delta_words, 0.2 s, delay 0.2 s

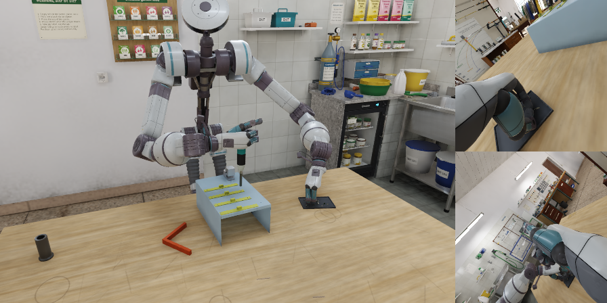R 98 380 1175, 62 1 79, 79 2 -62, 0, tips 85 117 98, 32 54 88, 7 54 88. L 372 748 1241, -3 100 -4, 30 5 95, 0, tips 24 -50 133, 28 -66 135, 8 -55 82. Base. Camera 752, 0 37 93, 100 1 0

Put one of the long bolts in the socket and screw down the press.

R up 1 tipaway 0t498501500i501501493m500501493 L up 6 tipaway 0t501498499i500502499m500500498 B500500500
